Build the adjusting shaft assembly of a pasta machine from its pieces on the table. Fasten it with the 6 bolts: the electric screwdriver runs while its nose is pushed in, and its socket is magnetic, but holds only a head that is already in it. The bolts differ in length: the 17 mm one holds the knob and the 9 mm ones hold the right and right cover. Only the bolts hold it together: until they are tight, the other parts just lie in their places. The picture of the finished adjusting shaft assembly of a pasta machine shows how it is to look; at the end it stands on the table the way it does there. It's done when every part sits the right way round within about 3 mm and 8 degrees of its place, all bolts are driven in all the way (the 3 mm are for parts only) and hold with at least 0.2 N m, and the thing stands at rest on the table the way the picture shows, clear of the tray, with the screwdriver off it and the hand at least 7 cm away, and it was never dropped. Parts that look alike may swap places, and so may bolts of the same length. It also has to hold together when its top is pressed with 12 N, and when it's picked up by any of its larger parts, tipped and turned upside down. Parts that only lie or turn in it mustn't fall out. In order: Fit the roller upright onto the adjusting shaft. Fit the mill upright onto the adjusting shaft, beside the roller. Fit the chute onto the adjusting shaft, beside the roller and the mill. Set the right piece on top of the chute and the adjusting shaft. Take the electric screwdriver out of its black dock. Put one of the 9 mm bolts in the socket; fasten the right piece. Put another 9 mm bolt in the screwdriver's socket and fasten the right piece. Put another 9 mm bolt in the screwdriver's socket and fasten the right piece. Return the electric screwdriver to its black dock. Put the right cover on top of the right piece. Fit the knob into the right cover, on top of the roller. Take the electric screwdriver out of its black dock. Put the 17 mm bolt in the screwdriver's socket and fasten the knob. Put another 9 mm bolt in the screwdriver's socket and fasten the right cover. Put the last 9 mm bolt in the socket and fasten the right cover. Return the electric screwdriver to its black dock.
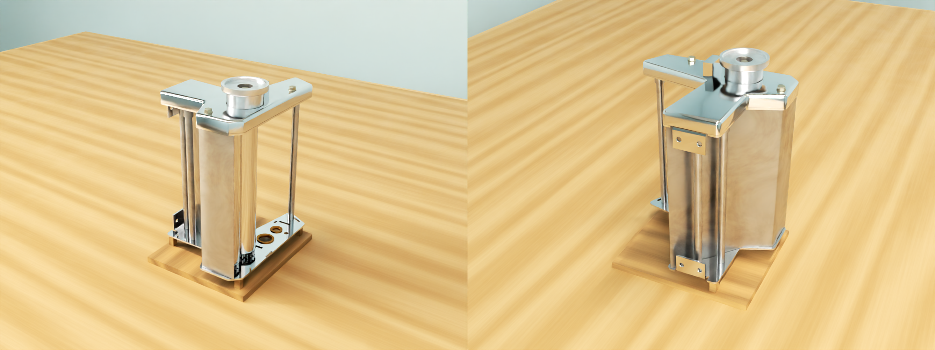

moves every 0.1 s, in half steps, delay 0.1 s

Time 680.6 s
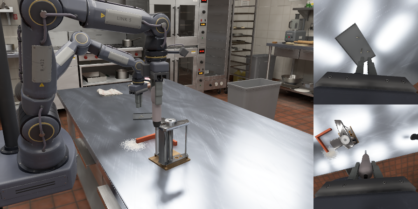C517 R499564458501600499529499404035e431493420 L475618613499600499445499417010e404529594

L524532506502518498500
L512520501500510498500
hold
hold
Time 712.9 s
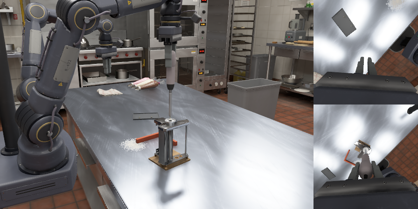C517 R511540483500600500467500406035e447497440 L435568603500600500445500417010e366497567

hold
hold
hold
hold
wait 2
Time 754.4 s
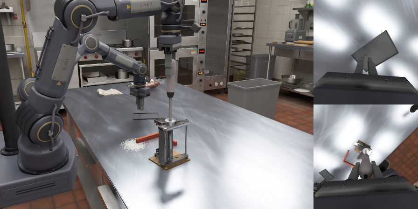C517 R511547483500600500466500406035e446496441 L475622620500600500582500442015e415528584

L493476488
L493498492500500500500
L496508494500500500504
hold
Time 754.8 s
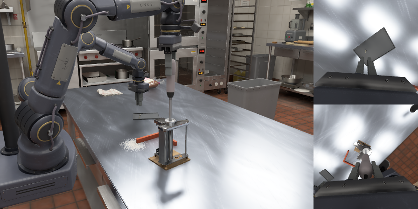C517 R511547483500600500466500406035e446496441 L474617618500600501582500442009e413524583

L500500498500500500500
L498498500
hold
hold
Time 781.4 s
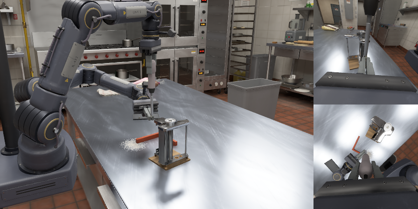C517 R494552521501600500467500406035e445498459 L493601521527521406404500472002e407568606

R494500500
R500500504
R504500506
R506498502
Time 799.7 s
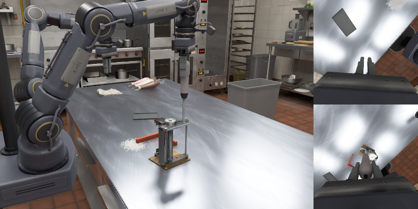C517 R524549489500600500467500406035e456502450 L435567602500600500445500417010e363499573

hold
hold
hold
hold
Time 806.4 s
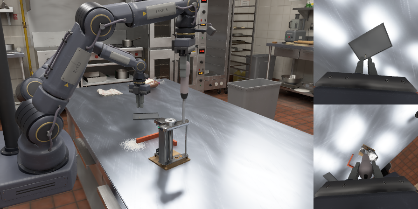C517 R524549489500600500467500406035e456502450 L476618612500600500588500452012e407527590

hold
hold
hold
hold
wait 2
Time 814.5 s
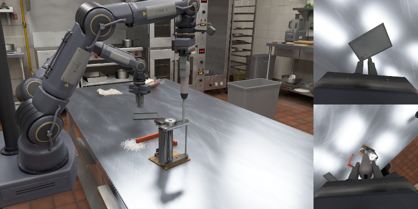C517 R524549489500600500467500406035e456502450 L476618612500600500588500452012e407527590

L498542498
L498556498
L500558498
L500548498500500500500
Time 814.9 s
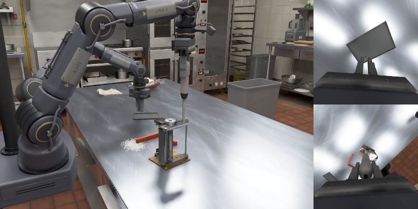C517 R524549489500600500467500406035e456502450 L476625612500600500588500453012e409530591

L500534498
L498514500
L500504498
L498500498500500500488
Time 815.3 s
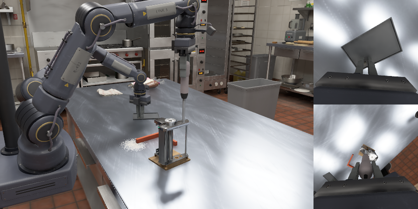C517 R524549489500600500467500406035e456502450 L476633611500600500588500453012e411534592

hold
hold
hold
hold
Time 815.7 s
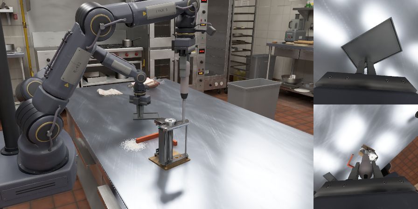C517 R524549489500600500467500406035e456502450 L476633611500600500588500453006e411534592

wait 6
L500498500
L501488508
L501480516
L504482528
L504496534e501522514
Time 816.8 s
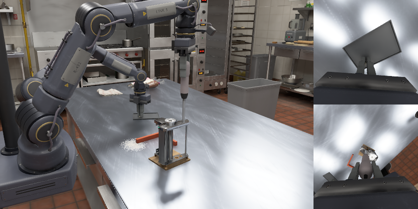C517 R524549489500600500467500406035e456502450 L476631613500600500588500453006e411534592

L502510526
L499518514
hold
L500504500
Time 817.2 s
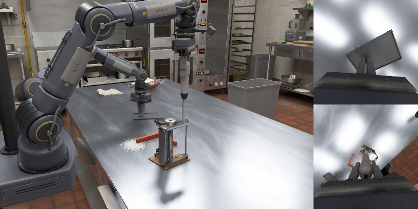C517 R524549489500600500467500406035e456502450 L477633618500600500588500453006e411538594

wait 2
L500500500500500500515
L500500500500500500506
hold
L498500498
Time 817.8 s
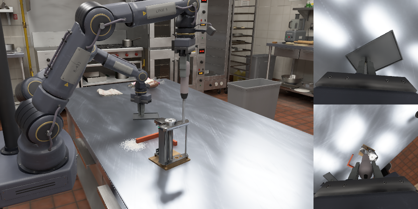C517 R524549489500600500467500406035e456502450 L477633619500600500588500452006e411538594

hold
hold
hold
hold
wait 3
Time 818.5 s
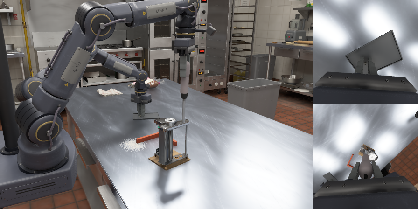C517 R524549489500600500467500406035e456502450 L477633618500600500588500452012e411538594

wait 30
L498486498
L498462496
L497440490500500500503
L495434482500500500503
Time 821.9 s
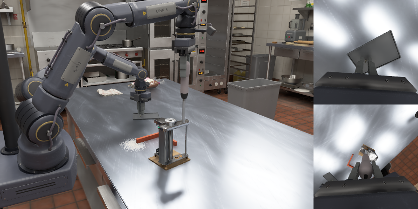C517 R524549489500600500467500406035e456502450 L476628618500600500588500453012e410536594

L491444481500500500503
L491452483500500500503
L491472485500500500503
L495494488500500500495
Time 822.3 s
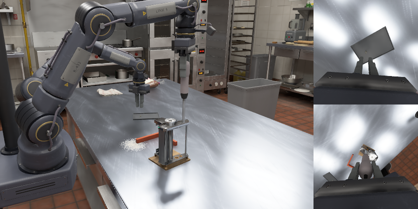C517 R524549489500600500467500406035e456502450 L475617614500600500588500453015e406528591

L495506492
hold
L498500498500500500504
L500498498500500500515
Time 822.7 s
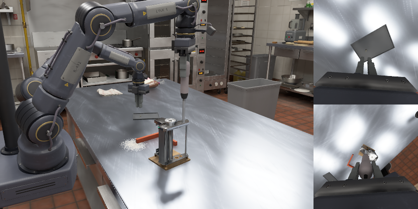C517 R524549489500600500467500406035e456502450 L474618614500600500588500453009e406527591

hold
hold
hold
L498498500500500500490
hold
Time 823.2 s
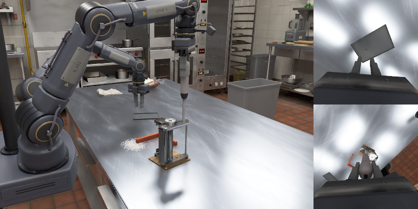C517 R524549489500600500467500406035e456502450 L474618614500600500588500453025e406527591

hold
L500500498
hold
hold
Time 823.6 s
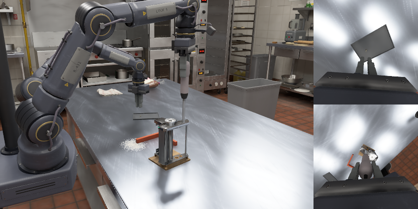C517 R524549489500600500467500406035e456502450 L474618614500600500588500453010e406528591

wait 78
R500506498 L500502498
R500498498 L498518498500498498500
R498490498 L498536498502496498500
R498482498 L498552500502496500500
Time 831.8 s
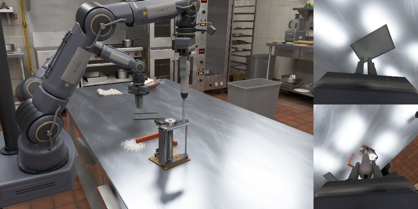C517 R524548489500600500467500406035e456502451 L474621614500600500588500453010e406528591

R498474498 L500552498500496500500
R498454498 L498546500
R498452500 L498532500
R498468498 L498516500
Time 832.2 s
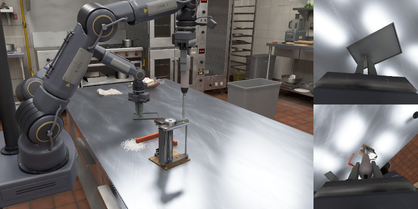C517 R524542489500600500467500406035e457503452 L474631614500600500590500455010e409532593

hold
hold
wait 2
L500502498
L500504498500500500490e500510504
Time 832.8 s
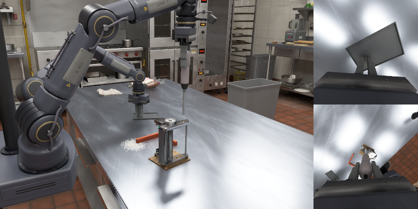C517 R524540488500600500467500406035e457503453 L474632614500600500589500455010e409533593

L498504498
L498502498
hold
hold
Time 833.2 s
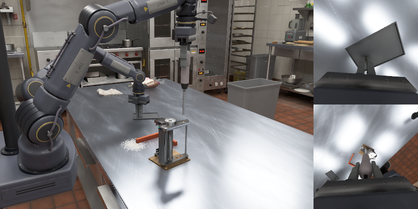C517 R524540488500600500467500406035e457504453 L474633614500600500589500455003e409534593

hold
hold
hold
hold
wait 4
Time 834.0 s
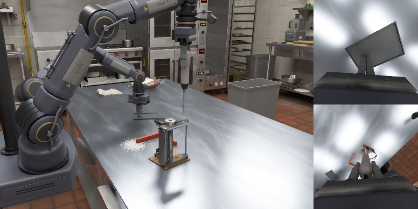C517 R524540488500600500467500406035e458504453 L474633614500600500589500455002e409534593

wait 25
L498490496500502500500
L500472494498504498500
L505458482494512496500
L508460463490522495500
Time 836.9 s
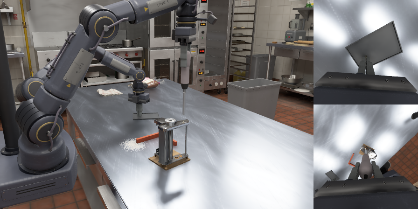C517 R524540489500600500467500406035e458504453 L475629613501600499589499453002e409533593

L509472449486530495500
L510478445483532493500
L510482445481532491500
L508484447483532489500
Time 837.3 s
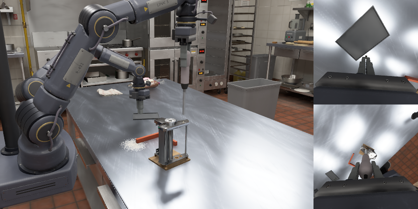C517 R524540488500600500467500406035e457504453 L477623602504599487575488435002e405531594

L509486449483534489500
L509488451483532487500
L509488455483532487500
L507486455485532485500e489518517
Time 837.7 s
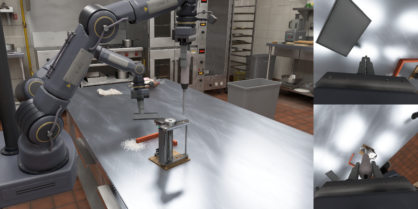C517 R524540488500600500467500406035e457504453 L479621593508597475559475423002e404532595

L507486455485532485500
L507488455485530483500
L507488455485530483500
L507488457485530481500
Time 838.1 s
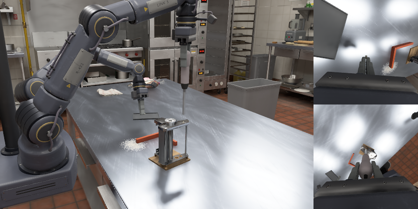C517 R524540488500600500467500406035e458504453 L481618583511591461534460415002e401536599

L507488459487530481500
L509488459487530479500
L507488459487528479500
L507488459486528477500
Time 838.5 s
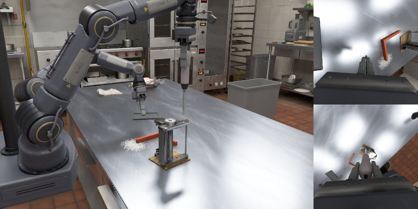C517 R524540488500600500467500406035e458504453 L482617576514586451512450415002e400538601

L507488459486528475500
L507488461488526475500
L505488460488526475500
L505488460488524475500
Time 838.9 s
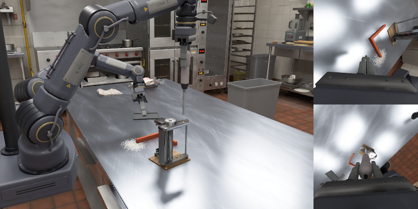C517 R524540488500600500467500406035e458504453 L484614567518577439483442421002e399545604

L505486460486524473500
L507486459488524473500
L507488461488524471500e501542514
L507488459490522471500
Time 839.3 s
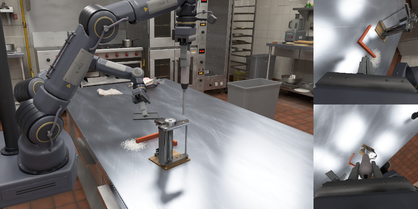C517 R524540488500600500467500406035e457503453 L486612558520568429459441431002e398551607

L507488459490522471500
L507486457490520469500
L507486459488520469500
L505486460488518469500
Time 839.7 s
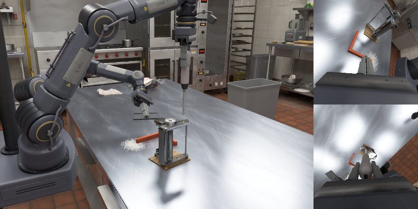C517 R524540488500600500467500406035e457503453 L488609550523557421437447443002e398559609

R487498511 L507486459490518469500
R466500530 L507486457492516466500
R445502552 L507486457492516466500
R434504565 L505486458490514467500e506554500
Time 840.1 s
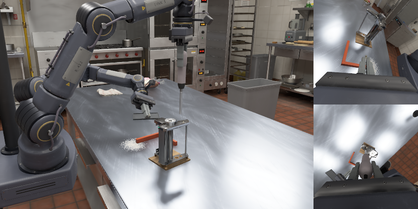C517 R520541493500600500467500406035e456502453 L489607543524547415421458454002e399565610

R429506573e469488520 L507484453490514465500
R427508575 L507484451490512465500e510558495
R429504571e473478518 L509480449492510464500
R428514567 L508488447492510464500
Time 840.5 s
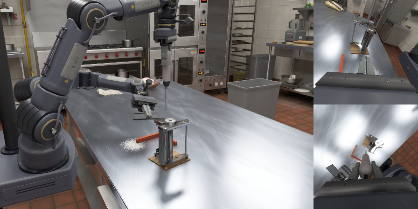C517 R506542508500600500467500406035e449498456 L491604534526535410409477465002e400575609

R440512556 L510484447492510464500
R451510547 L510482445492508466500
R464516532 L507486455494504474500
R479524517 L502492476497502488500
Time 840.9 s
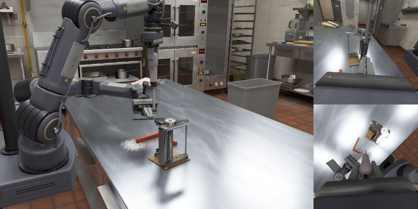C517 R495546520500600500467500406035e445498459 L493601523527522406404497472002e404586607

R490522505
R496510500
hold
hold
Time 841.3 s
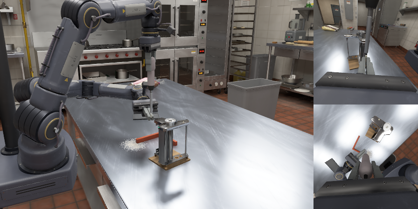C517 R493550521500600500467500406035e444498460 L493601521527521406404500472002e404588606

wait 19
R500498498
R502504498
R502506498
R502506496
R500504496
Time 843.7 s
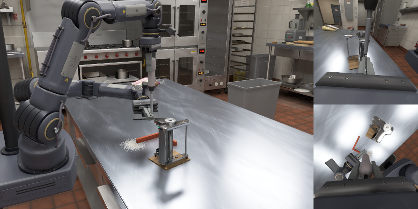C517 R494551521500600500467500406035e444498460 L493601521527521406404500472002e404588606

hold
hold
R498498498
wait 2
R498498498
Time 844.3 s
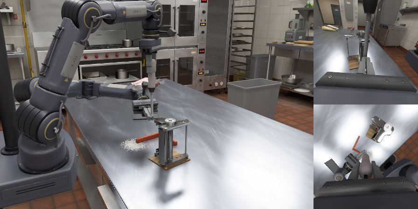C517 R494552521500600500467500406035e445498460 L493601521527521406404500472002e404588606

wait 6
R498498498
hold
R498500498
hold
hold
hold
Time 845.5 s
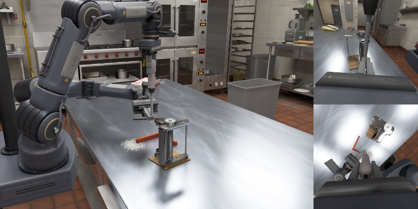C517 R494552521500600500467500406035e445498460 L493601521527521406404500472002e404588606

hold
hold
hold
hold
hold
hold
R500498498
hold
hold
R498500498
hold
R498498498
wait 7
R496498496
R491500493
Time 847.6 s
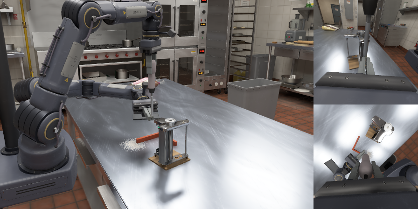C517 R494552521500600500467500406035e445498460 L493601521527521406404500472002e404588606

R489500491
R490500497
R496498502
R500500506
